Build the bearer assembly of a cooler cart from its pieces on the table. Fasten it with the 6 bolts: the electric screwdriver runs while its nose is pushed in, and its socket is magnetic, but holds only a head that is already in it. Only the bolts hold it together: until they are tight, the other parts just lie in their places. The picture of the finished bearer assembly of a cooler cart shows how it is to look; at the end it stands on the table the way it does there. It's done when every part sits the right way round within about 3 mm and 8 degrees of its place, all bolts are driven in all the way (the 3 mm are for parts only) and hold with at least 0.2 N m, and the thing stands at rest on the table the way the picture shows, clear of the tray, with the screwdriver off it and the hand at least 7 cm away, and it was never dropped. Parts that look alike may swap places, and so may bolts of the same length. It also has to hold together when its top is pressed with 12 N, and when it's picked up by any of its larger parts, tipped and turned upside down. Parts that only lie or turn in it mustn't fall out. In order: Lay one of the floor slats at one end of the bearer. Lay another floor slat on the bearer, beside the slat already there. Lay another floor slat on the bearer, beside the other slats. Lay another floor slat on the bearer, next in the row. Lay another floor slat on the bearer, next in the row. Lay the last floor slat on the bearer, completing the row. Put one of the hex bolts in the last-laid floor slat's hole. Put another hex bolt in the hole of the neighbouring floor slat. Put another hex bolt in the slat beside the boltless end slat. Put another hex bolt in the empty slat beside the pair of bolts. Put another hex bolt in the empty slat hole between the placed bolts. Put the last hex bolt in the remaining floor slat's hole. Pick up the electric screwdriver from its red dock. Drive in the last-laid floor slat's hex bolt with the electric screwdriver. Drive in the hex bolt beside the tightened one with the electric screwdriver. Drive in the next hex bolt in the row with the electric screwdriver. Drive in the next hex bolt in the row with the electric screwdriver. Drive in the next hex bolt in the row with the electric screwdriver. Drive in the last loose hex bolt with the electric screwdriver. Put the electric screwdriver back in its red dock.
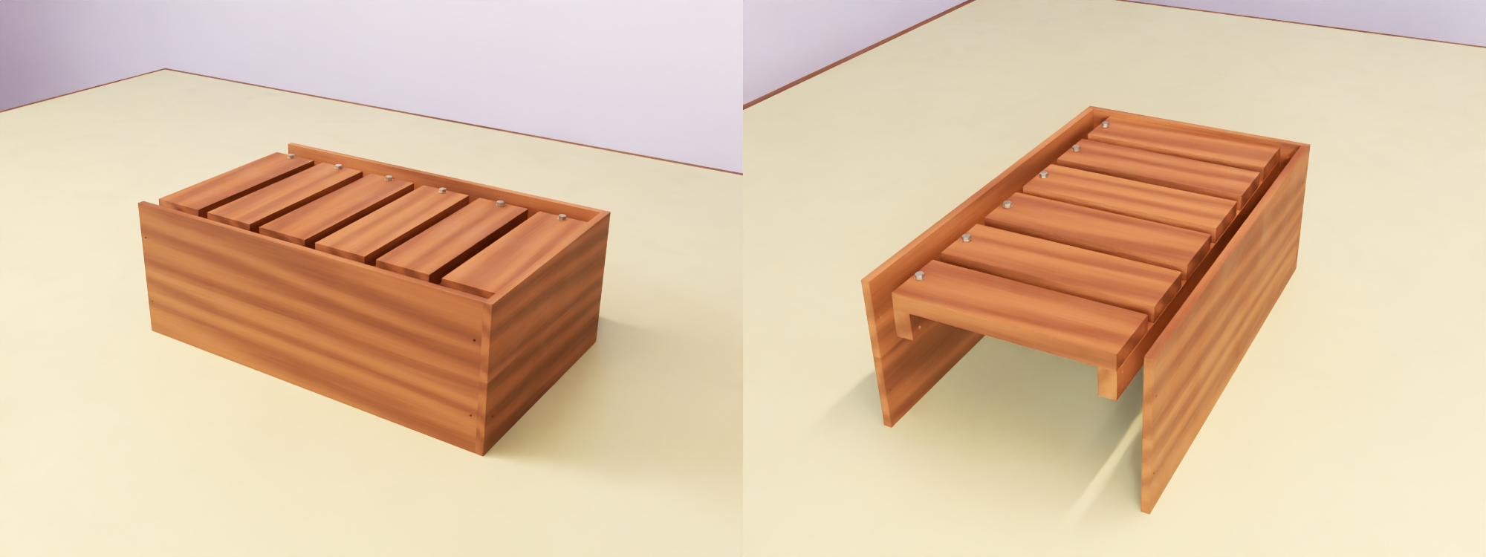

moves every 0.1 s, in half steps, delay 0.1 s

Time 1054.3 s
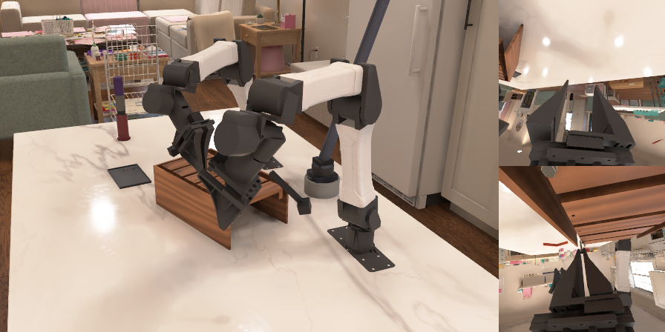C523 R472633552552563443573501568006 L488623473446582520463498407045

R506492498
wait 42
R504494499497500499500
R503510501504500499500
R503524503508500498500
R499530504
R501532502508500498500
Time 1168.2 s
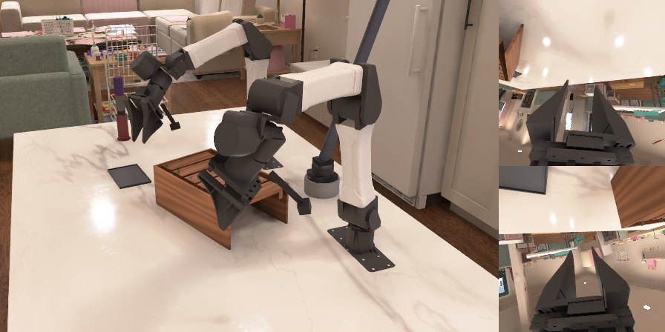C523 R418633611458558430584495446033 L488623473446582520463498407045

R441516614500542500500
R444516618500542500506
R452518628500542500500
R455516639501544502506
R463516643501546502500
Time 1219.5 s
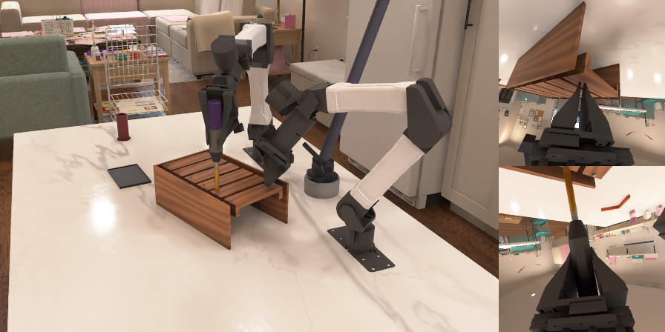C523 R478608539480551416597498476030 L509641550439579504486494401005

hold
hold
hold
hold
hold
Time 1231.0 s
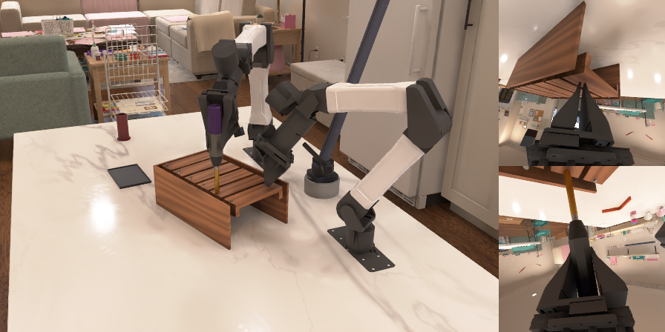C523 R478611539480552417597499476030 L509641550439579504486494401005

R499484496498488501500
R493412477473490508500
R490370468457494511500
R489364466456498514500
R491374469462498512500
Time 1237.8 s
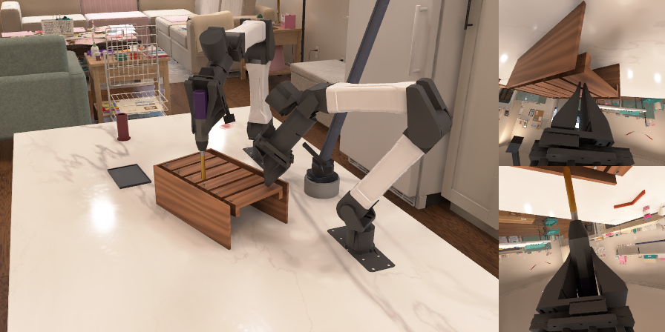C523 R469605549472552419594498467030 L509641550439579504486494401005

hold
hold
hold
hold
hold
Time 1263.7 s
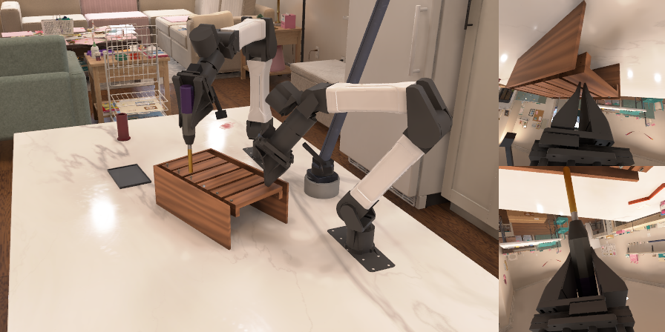C523 R460606559464552422590499457030 L509641550439579504486494401005

R491448490
R491454492480500510500
R492462494484500509500
R495470497488500508500
R496478499492500507500
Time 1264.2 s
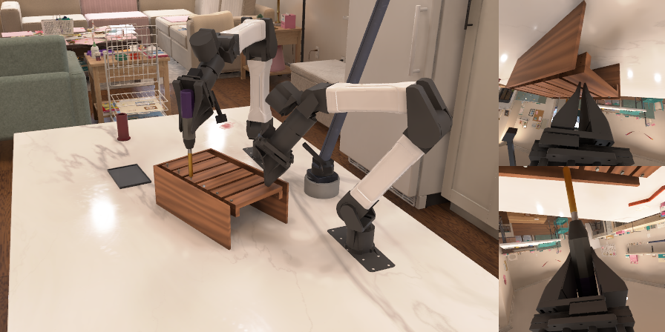C523 R460608559464552422590499457030 L509641550439579504486494401005

hold
hold
hold
hold
hold
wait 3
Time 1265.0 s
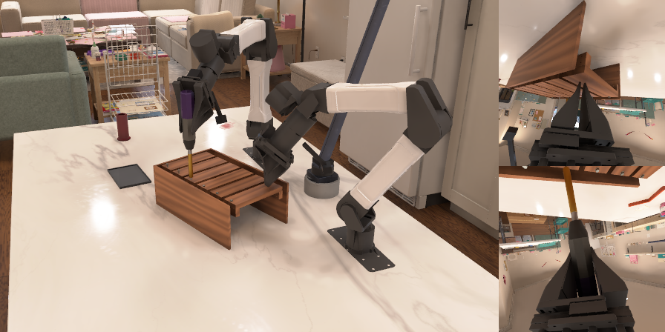C523 R460609559464552422591499458030 L509641550439579504486494401005

hold
hold
hold
hold
hold
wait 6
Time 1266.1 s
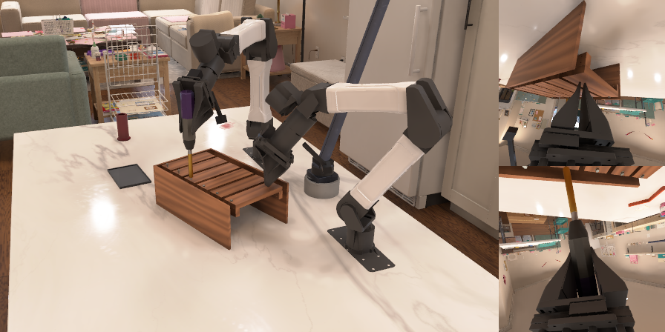C523 R460609559464552422591499458030 L509641550439579504486494401005

hold
hold
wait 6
R496476501
R500506508500502500500
R506548521516504491500
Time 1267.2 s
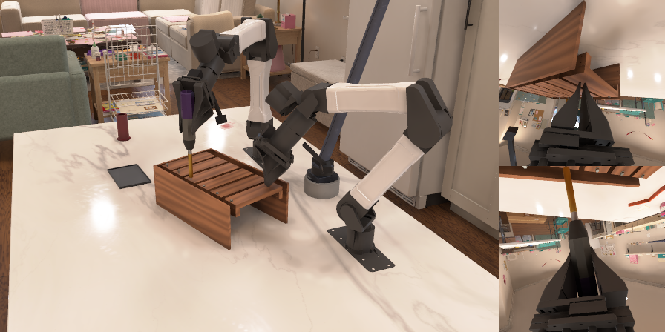C523 R460609559464552422591499458030 L509641550439579504486494401005

R513578534527504487500
R519604547536504482500
R520614550540502481500
hold
R522610550
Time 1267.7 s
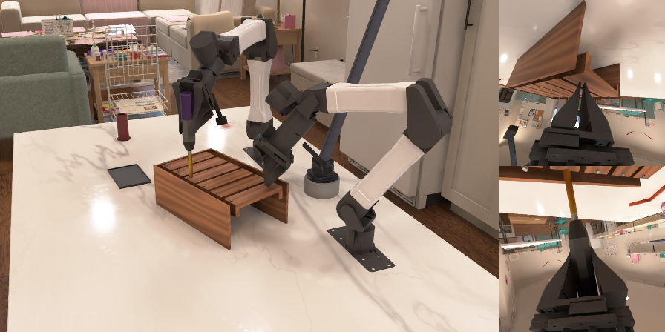C523 R460610559464552423590499457030 L509641550439579504486494401005

hold
hold
hold
hold
hold
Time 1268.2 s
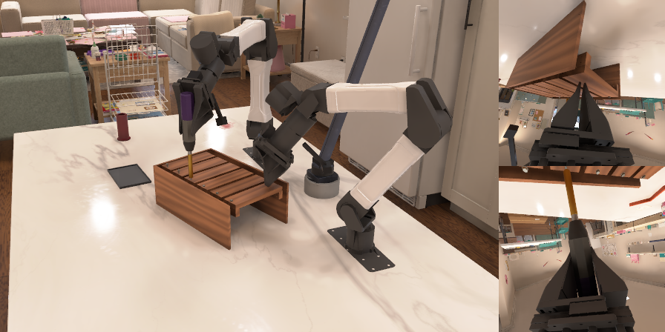C523 R460611559464552423590499457030 L509641550439579504486494401005

hold
R522610550
hold
hold
hold
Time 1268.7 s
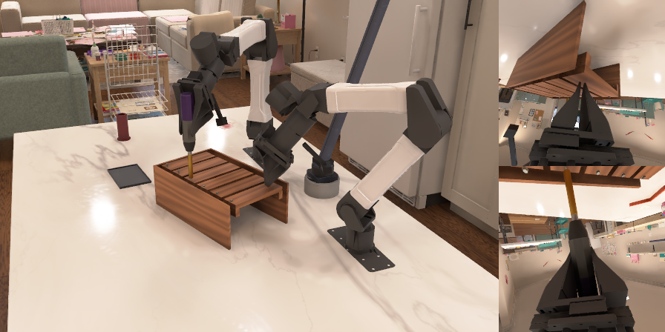C523 R460611559464552423590499457030 L509641550439579504486494401005

R522610550
hold
hold
hold
hold
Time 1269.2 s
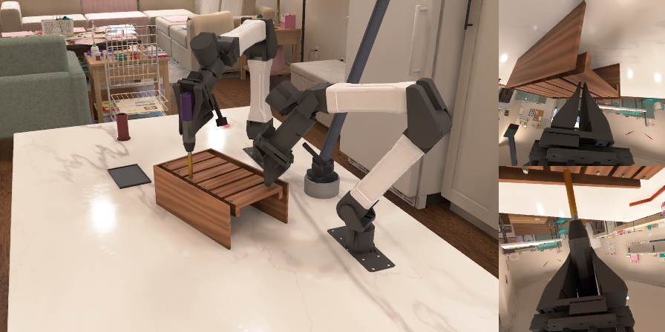C523 R460611559464552423590499457030 L509641550439579504486494401005

hold
R522610550
hold
hold
hold
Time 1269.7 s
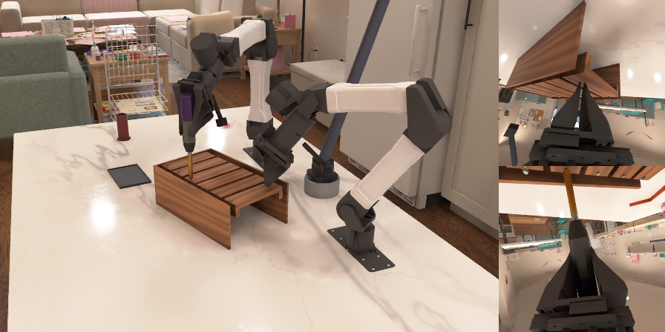C523 R460611559464552423590499457030 L509641550439579504486494401005

R522610550
hold
hold
hold
hold
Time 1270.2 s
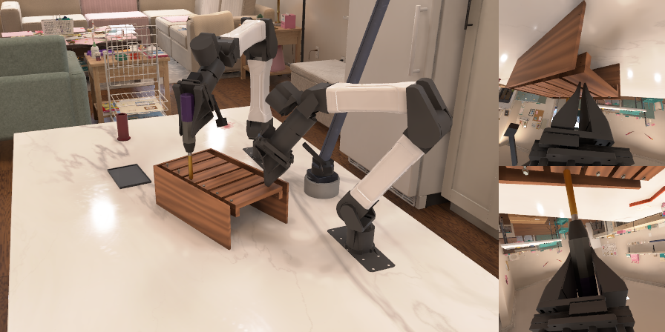C523 R460611559464552423590499457030 L509641550439579504486494401005

hold
hold
R522610550
hold
hold
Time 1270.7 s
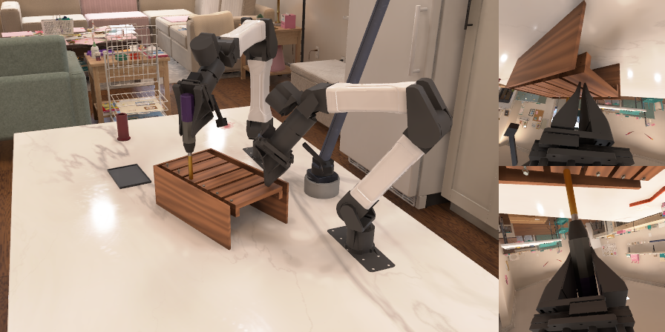C523 R460612559464552423590499457030 L509641550439579504486494401005

hold
hold
R522610550
hold
hold
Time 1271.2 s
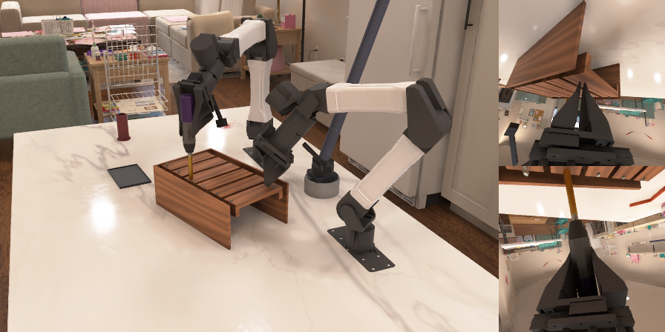C523 R460612559464552423590499457030 L509641550439579504486494401005

hold
R522610550
hold
hold
hold
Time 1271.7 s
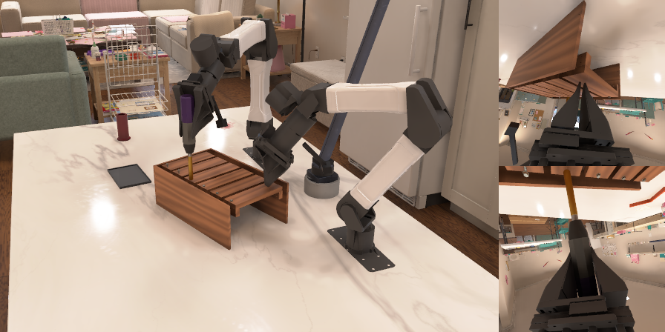C523 R460612559464552423590499457030 L509641550439579504486494401005

hold
hold
hold
R520610550
hold
R522610550
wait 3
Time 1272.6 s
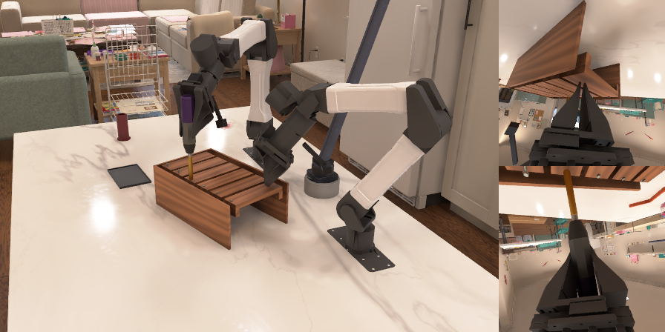C523 R460612559464552423590499457030 L509641550439579504486494401005

hold
hold
hold
hold
hold
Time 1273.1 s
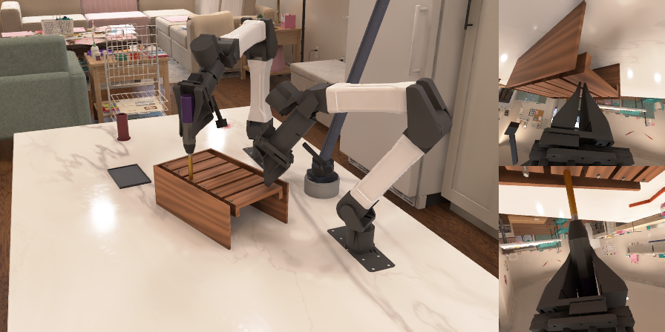C523 R460612559464552423590499457030 L509641550439579504486494401005

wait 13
R522612550540502479500
hold
hold
hold
hold
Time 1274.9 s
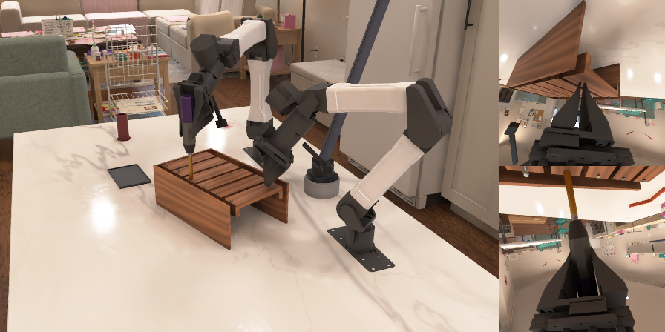C523 R460612559464552423590499457030 L509641550439579504486494401005

hold
hold
hold
hold
hold
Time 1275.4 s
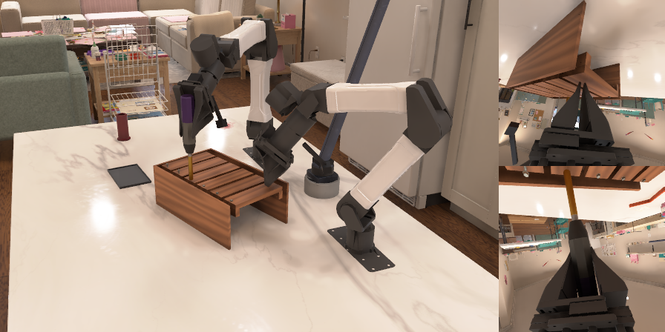C523 R460612559464552423590499457030 L509641550439579504486494401005

hold
R521606548538502480500
R513568529526496488500
R502518506509488495500
R491452484488488508500
R484386467466494519500
R481370464460498521500
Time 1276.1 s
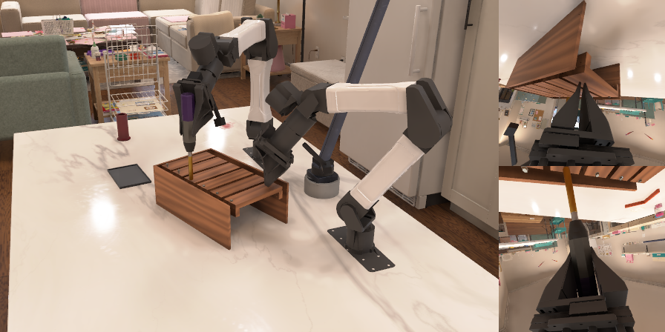C523 R461610559468550420593499462030 L509641550439579504486494401005

R479372467462498520500
R485396473472498517500
R489432485484498509500
R491460492493498504500
R494474494497498503500
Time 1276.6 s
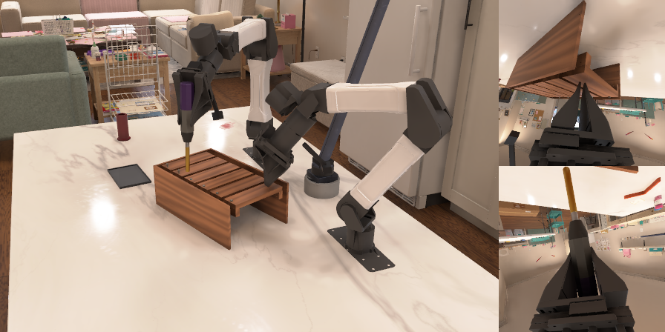C523 R460604558467547418593499462030 L509641550439579504486494401005

R493470490
hold
R488448481484500509500
hold
R488448483
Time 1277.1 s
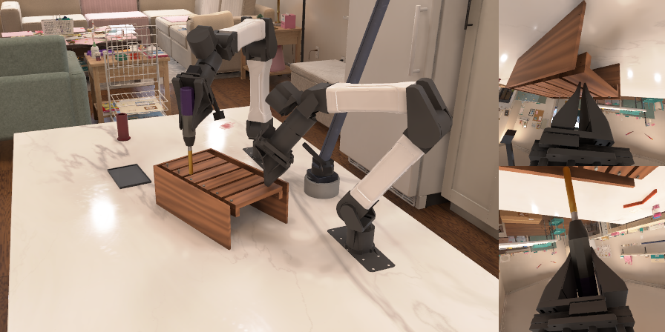C523 R460607559469553421593499462030 L509641550439579504486494401005

R488446483
hold
hold
hold
hold
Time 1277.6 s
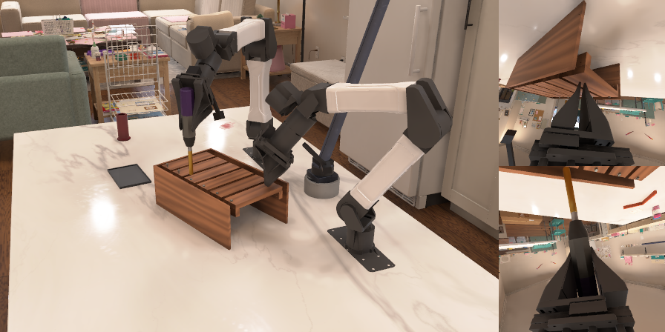C523 R460607559469553421593499462030 L509641550439579504486494401005

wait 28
R487442491480502510500
R485438500480506508500
R480438508480508508500
R474436518482512510500
R465432530480516510500
R460428533478520511500
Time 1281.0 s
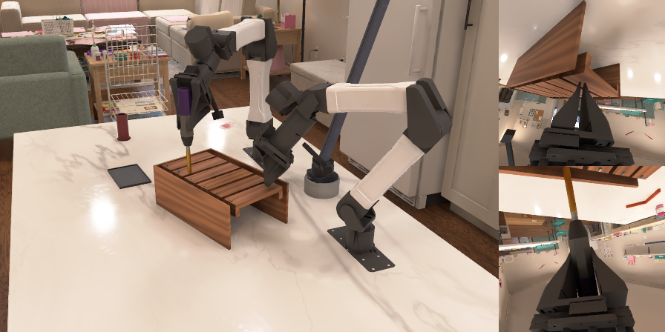C523 R457607562465553423591498458030 L509641550439579504486494401005

R459428529477520513500
R464428519475516514500
R473436508477510513500
R479440500477508513500
hold
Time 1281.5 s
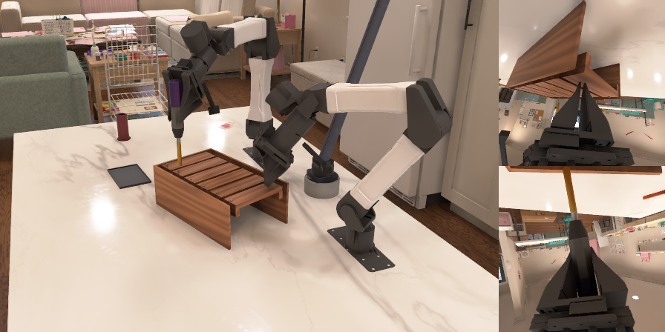C523 R451605569456551426586498448030 L509641550439579504486494401005

hold
hold
hold
hold
hold
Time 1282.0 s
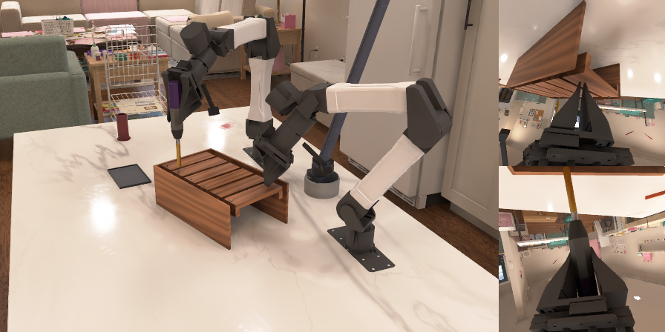C523 R451606569456551426585498448030 L509641550439579504486494401005

hold
hold
hold
hold
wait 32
R488436489479502515500
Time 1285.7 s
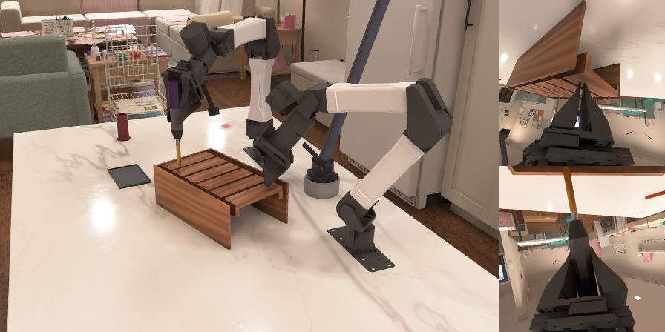C523 R451606569456551426585498448030 L509641550439579504486494401005

R488440489480500517500
R488444489480500517500
R489450491
R487456493481500514500
R492462494485500513500
